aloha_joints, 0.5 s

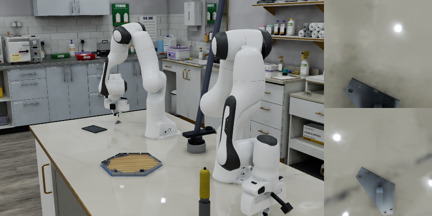R joints -40 17 -29 152 31 16 -125, 160 -755 58, 0 0 -100, -45 89 0, 30. L joints -62 21 -5 154 20 5 13, 185 728 19, 0 0 -100, 99 15 0, 7. Camera 1062 1658 707, -45 -86 -23, -89 46 -2
[-1.077, 0.360, -0.086, 2.693, 0.348, 0.093, 0.226, 0.08, -0.697, 0.294, -0.512, 2.649, 0.543, 0.276, -2.181, 0.37]

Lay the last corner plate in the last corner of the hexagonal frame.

[-0.973, 0.258, -0.143, 2.743, 0.274, 0.146, 0.236, 0.01, -0.697, 0.294, -0.513, 2.649, 0.543, 0.276, -2.180, 0.37]
